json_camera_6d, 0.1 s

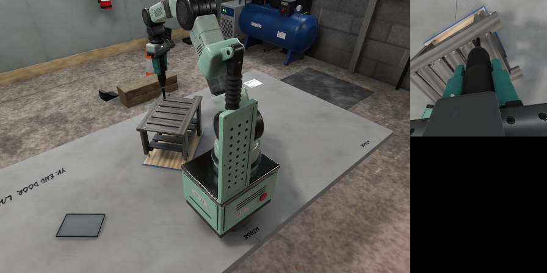R -195 -296 1247, 2 79 61, 52 -53 67, 37. Camera 1644, -2 -79 -61
{"arm": {"position": [-0.195, -0.296, 1.247], "rotation": [-0.852, -0.304, 0.427, 0.524, -0.531, 0.666], "gripper": 0.037}}

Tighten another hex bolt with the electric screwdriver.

{"arm": {"position": [-0.194, -0.293, 1.250], "rotation": [-0.847, -0.311, 0.432, 0.531, -0.530, 0.661], "gripper": 0.027}}
